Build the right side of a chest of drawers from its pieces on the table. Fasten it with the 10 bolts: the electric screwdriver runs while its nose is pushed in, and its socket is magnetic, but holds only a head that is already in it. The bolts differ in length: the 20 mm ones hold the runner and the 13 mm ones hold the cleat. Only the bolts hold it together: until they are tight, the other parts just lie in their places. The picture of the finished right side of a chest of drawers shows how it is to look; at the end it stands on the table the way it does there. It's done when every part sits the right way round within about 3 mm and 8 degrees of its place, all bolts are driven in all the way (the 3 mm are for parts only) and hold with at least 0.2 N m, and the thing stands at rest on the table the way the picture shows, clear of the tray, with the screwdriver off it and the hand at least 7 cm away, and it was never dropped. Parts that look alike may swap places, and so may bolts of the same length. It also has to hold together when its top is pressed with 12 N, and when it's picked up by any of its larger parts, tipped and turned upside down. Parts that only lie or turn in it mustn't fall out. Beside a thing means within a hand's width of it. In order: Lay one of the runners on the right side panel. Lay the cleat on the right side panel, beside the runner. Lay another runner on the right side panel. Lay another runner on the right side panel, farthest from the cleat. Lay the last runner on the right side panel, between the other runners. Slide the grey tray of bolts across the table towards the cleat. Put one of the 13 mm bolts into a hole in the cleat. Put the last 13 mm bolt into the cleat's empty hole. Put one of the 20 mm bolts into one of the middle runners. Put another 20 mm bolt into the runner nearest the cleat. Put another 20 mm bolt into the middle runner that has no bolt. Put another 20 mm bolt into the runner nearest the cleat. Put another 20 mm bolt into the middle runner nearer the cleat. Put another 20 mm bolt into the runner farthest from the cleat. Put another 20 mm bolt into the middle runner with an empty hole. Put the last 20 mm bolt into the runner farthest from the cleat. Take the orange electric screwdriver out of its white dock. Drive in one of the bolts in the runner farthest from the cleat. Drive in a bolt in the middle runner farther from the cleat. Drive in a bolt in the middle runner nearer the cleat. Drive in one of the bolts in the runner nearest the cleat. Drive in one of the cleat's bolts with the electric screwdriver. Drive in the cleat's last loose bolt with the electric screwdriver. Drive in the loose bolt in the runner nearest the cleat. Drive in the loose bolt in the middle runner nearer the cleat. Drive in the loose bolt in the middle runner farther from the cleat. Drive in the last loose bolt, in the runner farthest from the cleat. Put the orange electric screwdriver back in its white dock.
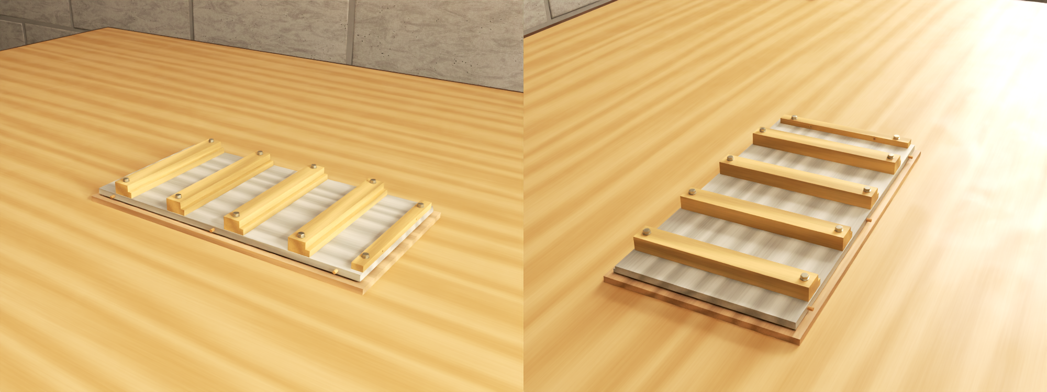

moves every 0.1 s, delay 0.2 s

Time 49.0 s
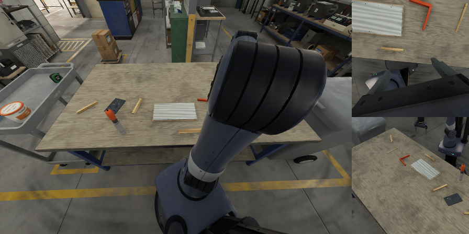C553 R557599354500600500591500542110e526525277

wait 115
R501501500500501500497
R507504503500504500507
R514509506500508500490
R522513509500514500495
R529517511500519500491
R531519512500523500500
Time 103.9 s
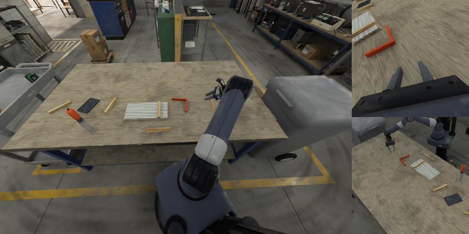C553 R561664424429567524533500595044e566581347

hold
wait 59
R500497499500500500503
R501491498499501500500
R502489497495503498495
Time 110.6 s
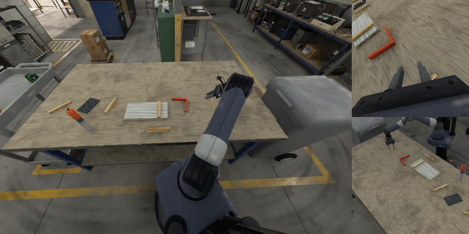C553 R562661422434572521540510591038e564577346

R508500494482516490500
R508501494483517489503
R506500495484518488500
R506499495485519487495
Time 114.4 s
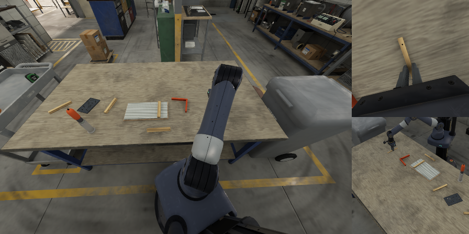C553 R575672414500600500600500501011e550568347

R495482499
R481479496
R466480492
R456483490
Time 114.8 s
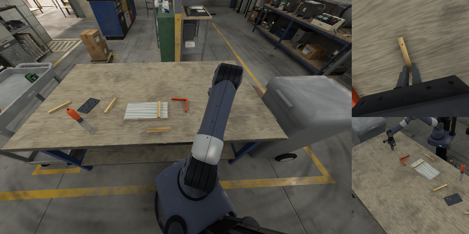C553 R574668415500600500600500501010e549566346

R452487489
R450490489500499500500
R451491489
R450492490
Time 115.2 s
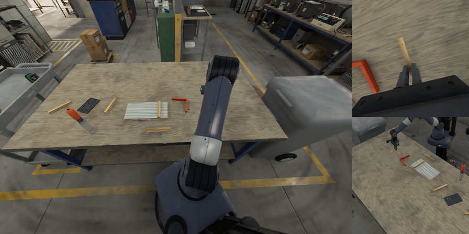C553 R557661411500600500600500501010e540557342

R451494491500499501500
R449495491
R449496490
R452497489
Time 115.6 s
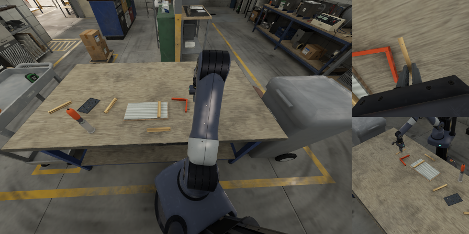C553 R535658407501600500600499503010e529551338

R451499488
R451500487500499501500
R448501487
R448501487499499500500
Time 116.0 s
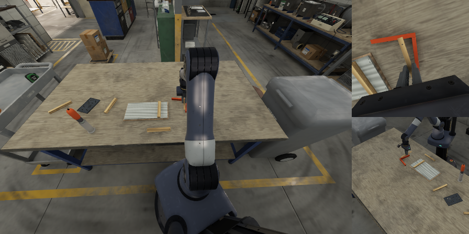C553 R511660400500600500600500502010e515550332

R450503488
R457508490
R468512492
R484514496
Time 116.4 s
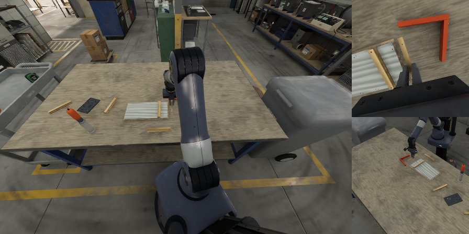C553 R488660395501600499600499504010e504550330

R496513498
R501507499
hold
hold
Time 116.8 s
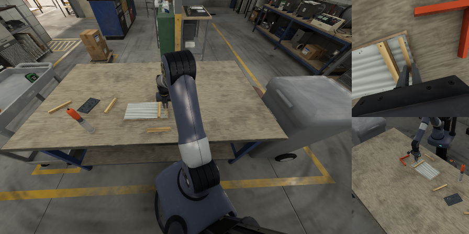C553 R479666393500600499600500504010e499553332

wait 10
R501501500
R503503500500499501500
R504504500
R504505500
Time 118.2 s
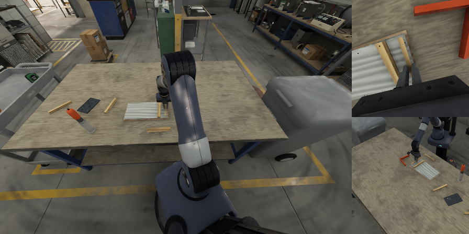C553 R479667393500600499600500504010e499553332

R502505500
R501504499
R501502499
R501501500
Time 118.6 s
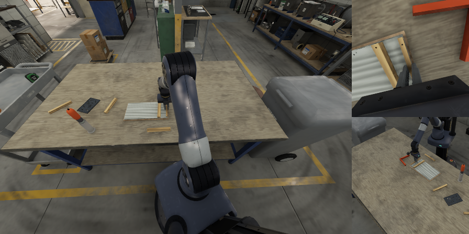C553 R481669393499600499600501504010e500554333

R500502500
R500502499
R501502499
hold
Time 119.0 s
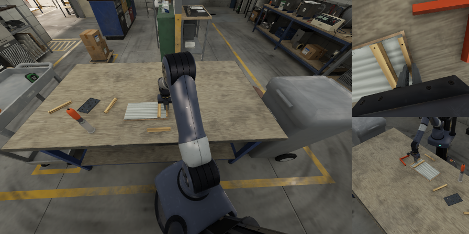C553 R481671393499600499600501504010e500555334

R501501500
R501502500
hold
R500502501
hold
R500501500
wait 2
R501502500
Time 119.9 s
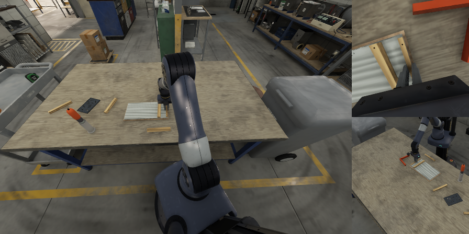C553 R481671393499600499600501504010e500555334

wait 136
R500502500500500500514
R500502500500500500505
R500501500
hold
R500501499500500500509
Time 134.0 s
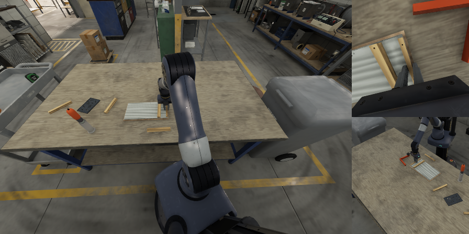C553 R480671393499600499600501504015e500555334

R500500499
R500498499
R500491499
R500484497501499500503
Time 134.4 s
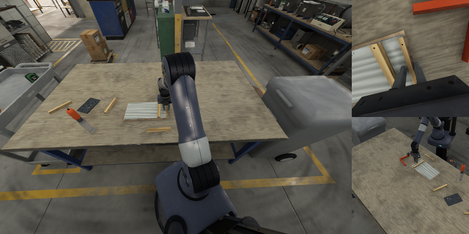C553 R480671393499600499600501504024e500555334

R499480488501492500500
R497482478500484500504
R496487474500478500500
R494492474500475500500
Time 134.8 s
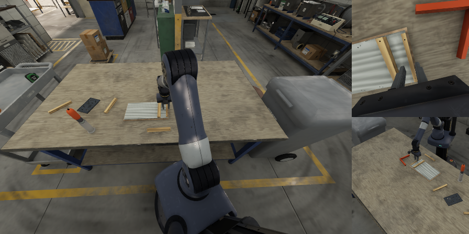C553 R480664390499600500599501513031e500551330

R494494476500474500500
R494495477500473500505
R494496478500473500500
R494497477500472500503
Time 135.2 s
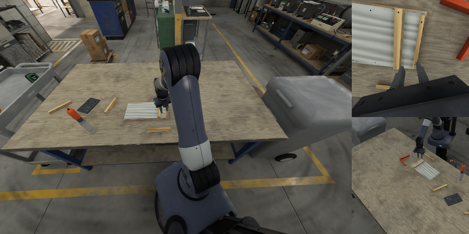C553 R477661379500600500588500548035e500545322

R494497477500472501500
R495498478499473500503
R495498478500473500500
R495499477500473500503
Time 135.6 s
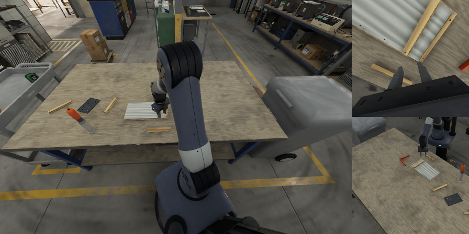C553 R474660369499600500560501580042e499541316

R494498477500473500500
R494499477500473500503
R494500476500475500500
R495501474500478500500
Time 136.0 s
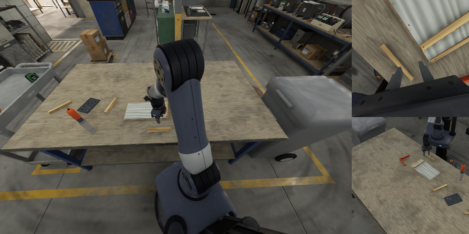C553 R472659360500600500523500597048e499538311

R496500478500484500500
R497499485499489500500
R499499493
R500500497500499500505
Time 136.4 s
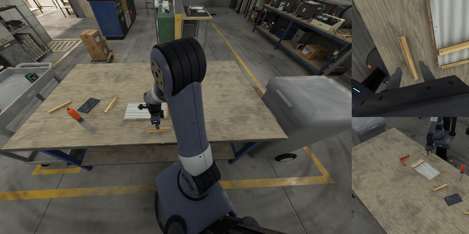C553 R469660350500600500494500600048e498536305

hold
R500500500500500501497
hold
R501499500500500500500
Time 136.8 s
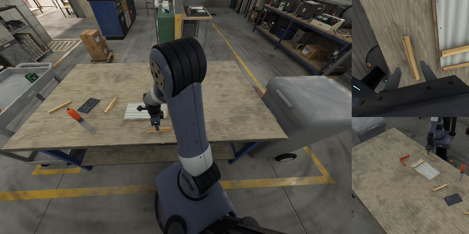C553 R469660349500600500491500600053e498536304

hold
hold
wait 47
R501501500500500502503
R502506500499501507500
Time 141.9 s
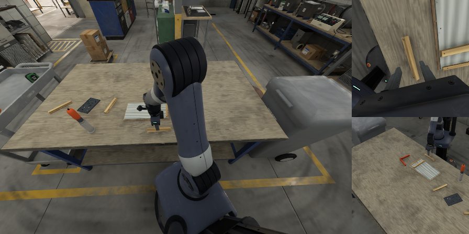C553 R469660349500600500491500600050e498536304

R503510500498501513494
R504513500498502520500
R503514501499502522495
R502518502500502516500
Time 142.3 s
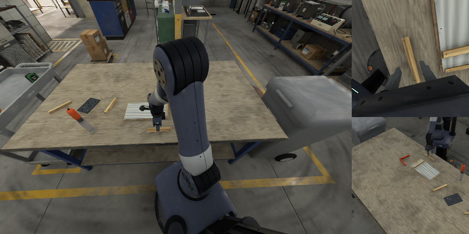C553 R469662349489599498492501600047e500536306

R500520501500501508497
R497517499500500503500
R496512499
R498506499
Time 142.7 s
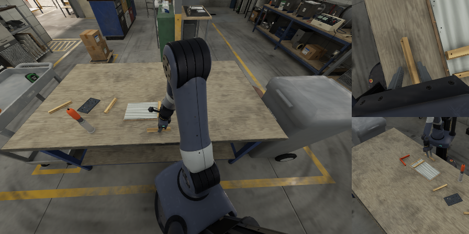C553 R470670350467594498494501600039e503540315

hold
hold
hold
hold
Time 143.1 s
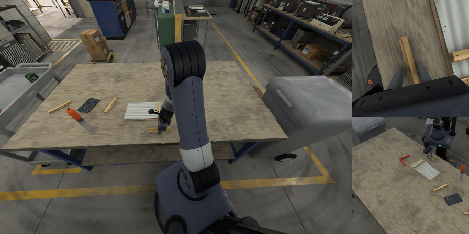C553 R469673349466594498494500600039e502541317

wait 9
R500500500500500500461
hold
hold
R501499499
hold
hold
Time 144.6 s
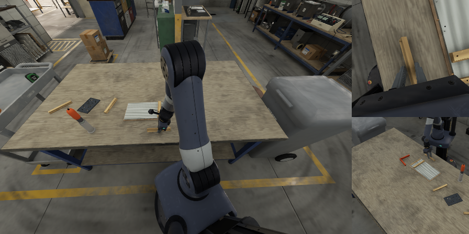C553 R469673349466594498494500600022e501541317

R500498500
R500490500
R500483499498502501500
R501483499492507501500
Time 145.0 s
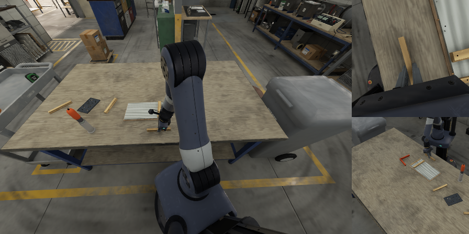C553 R469673349466594498494500600013e502541317

R501486499486513501500
R500489499482516500500
R501491499480518500500
R501492499480518499500
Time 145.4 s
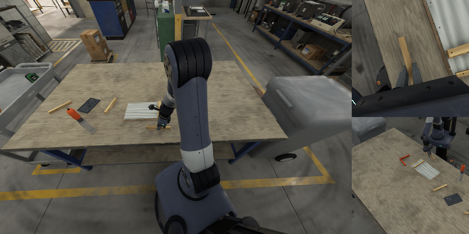C553 R469666349465593491504511599013e504539314

R500492499479518497500
R500492499479517496500
R501492499479517495500
R501492499479517494500
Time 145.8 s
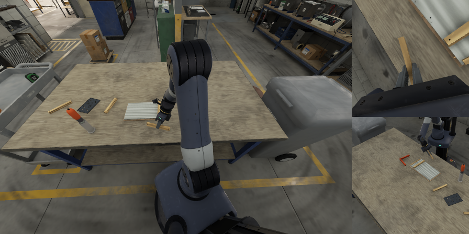C553 R469663349462588473531540586013e505541318

R500493499479516493500
R500493499479515492500
R500493499479514490500
R500493499479514489500
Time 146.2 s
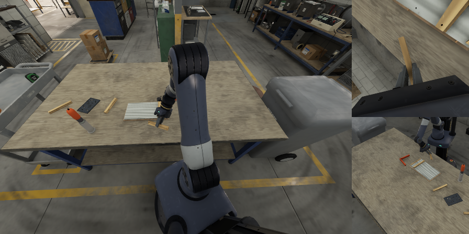C553 R469659348460580456554559559013e505545324

R501493499478514488500
R501493499479512488500
R501493499480511487500
R501493499480511485500
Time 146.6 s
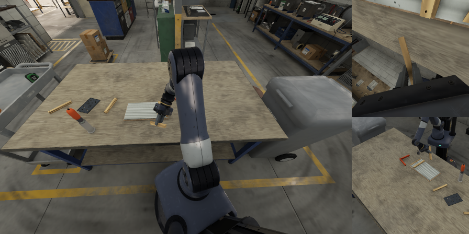C553 R469656348461570440574563525013e505551331

R501493499480510485500
R500493499481508485500
R500493500482507485500
R500493499482507484500
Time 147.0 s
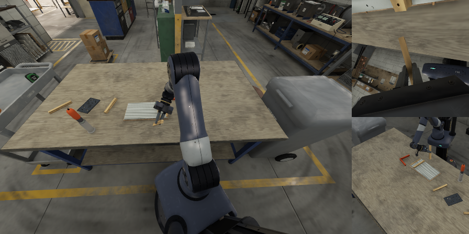C553 R469653348464557426588548494013e503557337

R500492499483506484500
R500493499485504485500
R501496499486503486500
R501501499490503489500
